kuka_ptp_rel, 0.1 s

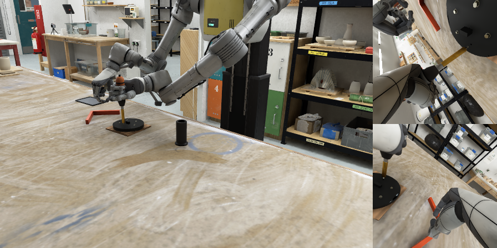R joints 10 29 -21 113 11 -78 34, 585 -290 73, 0 0 -100, 100 -3 0, 0, tips 18 39 122, 19 63 124, 7 47 80, -11 43 71. L joints 63 16 -106 79 -29 -75 36, 695 -58 153, 91 41 -6, -41 91 5, 0, tips 23 -64 115, 21 -41 73, 6 -40 72, -10 -37 66. Torso joints 782. Base. Camera 1307 857 457, -69 -63 -35, -67 74 1

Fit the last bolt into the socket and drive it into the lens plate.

R: GRIP(0.0)
L: SET_ring({ring_x 0.2, ring_y -0.2, ring_z -1.7})
